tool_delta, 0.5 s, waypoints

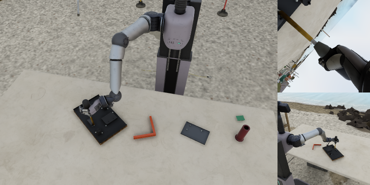R -328 952 706, -96 19 22, -22 0 -98, 0, tips 13 37 102, 18 42 103, 4 38 101, -10 39 99. Base. Camera 1125, -1 76 65, 100 1 0

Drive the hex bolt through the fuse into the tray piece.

R497500499500500500500t508523488i498478486m500498498r500500500 B500500500
